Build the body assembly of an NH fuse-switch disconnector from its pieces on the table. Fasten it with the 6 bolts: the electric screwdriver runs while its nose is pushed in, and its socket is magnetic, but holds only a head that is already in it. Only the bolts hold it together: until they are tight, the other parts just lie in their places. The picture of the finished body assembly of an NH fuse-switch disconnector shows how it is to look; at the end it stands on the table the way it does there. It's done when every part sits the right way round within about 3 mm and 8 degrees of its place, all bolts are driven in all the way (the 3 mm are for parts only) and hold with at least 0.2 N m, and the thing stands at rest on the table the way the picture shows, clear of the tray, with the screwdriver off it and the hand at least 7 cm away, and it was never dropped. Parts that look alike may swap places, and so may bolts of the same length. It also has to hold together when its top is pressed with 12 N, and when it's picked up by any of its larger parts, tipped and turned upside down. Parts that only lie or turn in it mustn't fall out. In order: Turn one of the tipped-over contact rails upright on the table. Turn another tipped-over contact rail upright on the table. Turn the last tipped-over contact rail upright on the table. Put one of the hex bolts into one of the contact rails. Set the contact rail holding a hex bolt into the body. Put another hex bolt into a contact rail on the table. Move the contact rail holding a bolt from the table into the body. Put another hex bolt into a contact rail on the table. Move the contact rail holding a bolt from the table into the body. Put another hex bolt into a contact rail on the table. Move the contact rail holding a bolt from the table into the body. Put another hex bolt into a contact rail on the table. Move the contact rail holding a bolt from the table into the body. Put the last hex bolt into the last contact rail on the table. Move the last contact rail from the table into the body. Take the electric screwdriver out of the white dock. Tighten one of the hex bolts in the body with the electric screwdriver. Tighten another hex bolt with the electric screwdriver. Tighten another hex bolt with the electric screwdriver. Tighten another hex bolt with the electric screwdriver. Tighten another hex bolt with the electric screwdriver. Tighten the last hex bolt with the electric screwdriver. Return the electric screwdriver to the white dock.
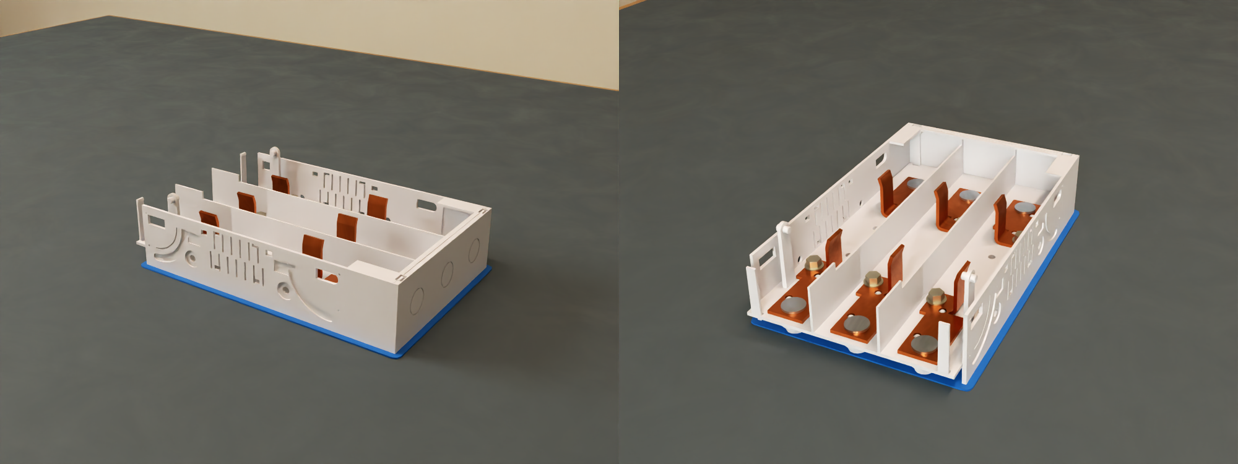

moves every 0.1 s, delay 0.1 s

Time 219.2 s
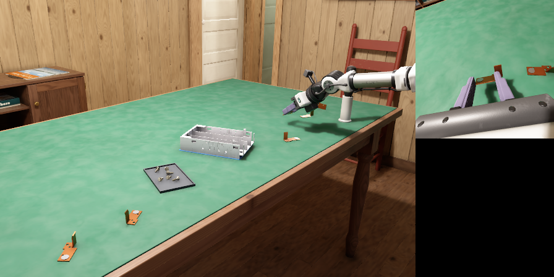C521 R577605603452562562579500561039e672548509

hold
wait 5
R500500500500500500508
R500503500
R500507500500500499500
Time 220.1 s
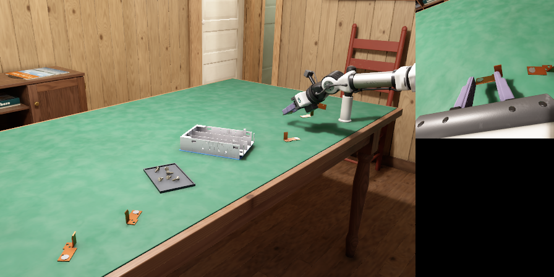C521 R577606603451561562579501561039e672547509

R500513500
R500517500501500499500
R500515500501500499500
R500510499
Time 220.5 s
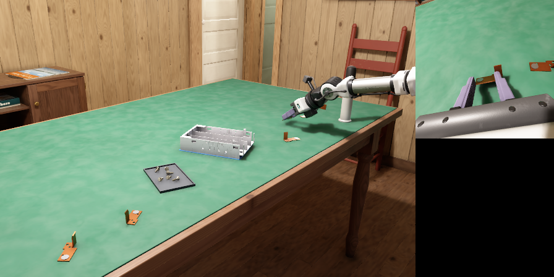C521 R577611603452562563579499561039e671549510

R501507498
R501506498
R502507498
R501506498499500499508
